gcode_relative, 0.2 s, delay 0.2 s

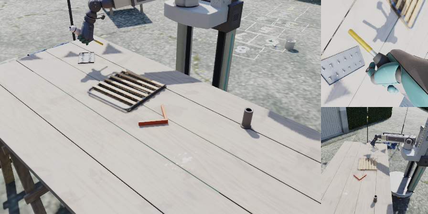R 614 -314 129, 21 -69 -69, 40 71 -58, 0, tips 36 66 101, 19 31 76, 6 29 75, -8 24 74, -21 29 74. Base. Camera 1573 1208 853, -61 -56 -56, -68 73 1

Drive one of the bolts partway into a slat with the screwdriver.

M100 (ring) 0.5 -0.8 1.0
